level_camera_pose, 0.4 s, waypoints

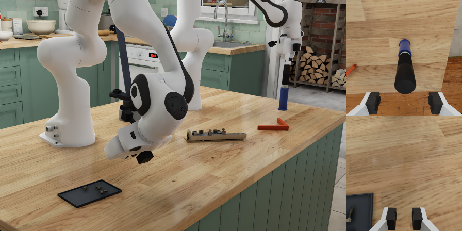R -111 451 1190, -46 69 56, 77 0 63, 20. L 572 280 2114, -1 100 0, 65 0 76, 62. Camera 1295, 1 27 96, 100 -3 0
R472613547454569556577500563020 L643570779499600500565500576062

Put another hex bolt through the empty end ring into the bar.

R455621527452575546569501572020
